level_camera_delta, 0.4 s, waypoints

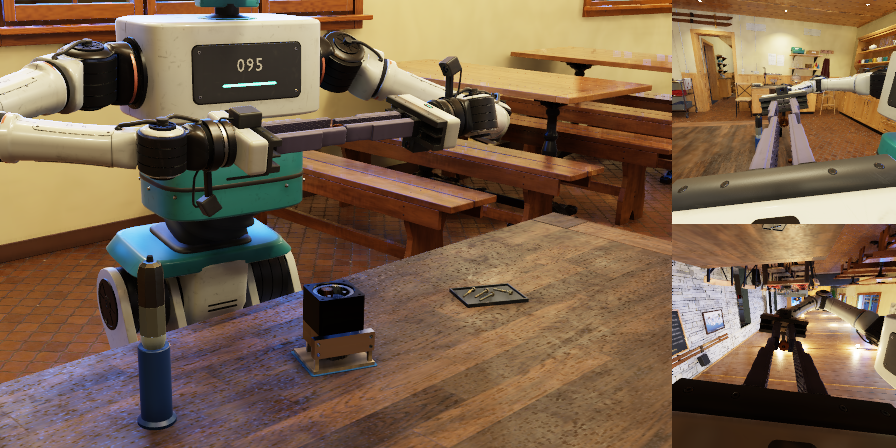R -5 232 1249, 83 -1 56, -55 -18 82, 30. L 18 233 1264, -83 0 -56, -55 -18 82, 16. Base. Camera 1311, 1 29 96, 100 -2 0

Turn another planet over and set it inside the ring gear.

R500500500501500501470 L500500500500500500484 B500500500
